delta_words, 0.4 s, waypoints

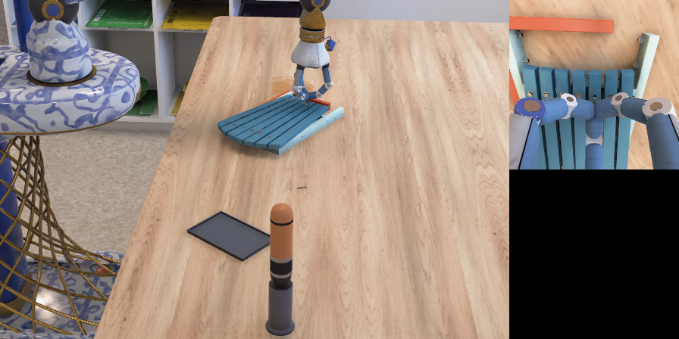R 126 847 1903, -5 100 -5, 40 -2 -92, 0, tips 0 -8 133, 7 4 133, -6 4 133. Base. Camera 903, 0 48 88, 100 0 0

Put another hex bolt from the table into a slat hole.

R down 3 tipaway 0t500506496i492495494m509495493 B500500500
